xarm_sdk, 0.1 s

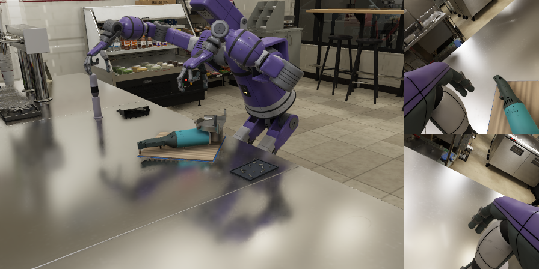R 636 -379 254, -1 12 -99, 99 -16 -3, 70, tips 15 4 125, 23 89 126, 6 89 125, -10 40 66. L 508 230 260, 0 -1 -100, -98 18 0, 80, tips 15 1 124, 24 -94 126, 7 -95 125, -10 -40 66. Base. Camera 1288 1360 572, -55 -76 -34, -81 59 -2
right.set_servo_cartesian([636.4, -379.0, 253.6, -178.3, -6.5, 80.7])
right.set_gripper_position(621)
right.move_thumb(14.5, 4.0, 124.8)
right.move_index(23.3, 89.4, 125.7)
right.move_middle(6.0, 89.0, 125.4)
right.move_ring(-9.8, 40.3, 66.3)
left.set_servo_cartesian([507.6, 229.6, 259.8, -179.7, -0.4, -100.1])
left.set_gripper_position(711)
left.move_thumb(14.8, 0.8, 124.5)
left.move_index(23.9, -94.3, 125.6)
left.move_middle(6.7, -94.7, 125.5)
left.move_ring(-9.8, -40.4, 65.8)
base.move(0.0, 0.0, 0.0)

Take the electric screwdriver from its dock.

right.set_servo_cartesian([636.1, -429.1, 255.3, -180.9, -1.8, 71.3])
right.set_gripper_position(620)
right.move_thumb(14.6, 4.1, 124.8)
right.move_index(23.3, 89.5, 125.7)
right.move_middle(6.0, 89.1, 125.4)
right.move_ring(-9.8, 40.3, 66.4)
left.set_servo_cartesian([507.7, 229.4, 259.8, -179.7, -0.4, -100.1])
left.move_thumb(14.9, 1.2, 124.4)
left.move_index(23.9, -94.7, 125.6)
left.move_middle(6.7, -95.5, 125.3)
left.move_ring(-9.9, -40.3, 65.2)
